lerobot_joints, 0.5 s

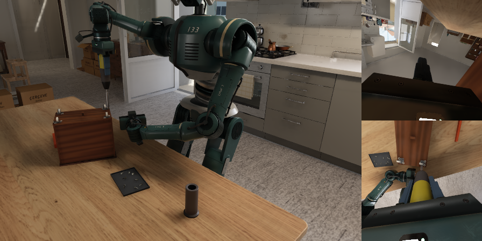R joints 122 52 -108 121 -70 86 70, 372 -195 347, 1 0 -100, -8 -100 0, 37. L joints 32 7 -73 74 -48 55 -103, 268 -190 134, -45 -89 1, 89 -45 -1, 0. Torso joints 448. Base. Camera 886 822 577, -63 -68 -38, -74 68 1
{"right_j1.pos": 121.7, "right_j2.pos": 51.8, "right_j3.pos": -108.2, "right_j4.pos": 121.1, "right_j5.pos": -70.1, "right_j6.pos": 86.3, "right_j7.pos": 70.4, "right_grip.pos": 34, "left_j1.pos": 32.1, "left_j2.pos": 7.3, "left_j3.pos": -72.9, "left_j4.pos": 73.8, "left_j5.pos": -48.5, "left_j6.pos": 54.5, "left_j7.pos": -102.6, "left_grip.pos": 0, "t1.pos": 447.6, "forward.pos": 0.0, "left.pos": 0.0, "turn_left.pos": 0.0}

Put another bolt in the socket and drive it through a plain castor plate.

{"right_j1.pos": 123.7, "right_j2.pos": 47.4, "right_j3.pos": -105.2, "right_j4.pos": 115.1, "right_j5.pos": -65.7, "right_j6.pos": 89.8, "right_j7.pos": 70.0, "right_grip.pos": 1, "left_j1.pos": 36.4, "left_j2.pos": 15.1, "left_j3.pos": -75.7, "left_j4.pos": 81.7, "left_j5.pos": -56.7, "left_j6.pos": 51.6, "left_j7.pos": -103.7, "left_grip.pos": 8, "t1.pos": 447.8, "forward.pos": -0.2, "left.pos": 0.0, "turn_left.pos": 0.0}
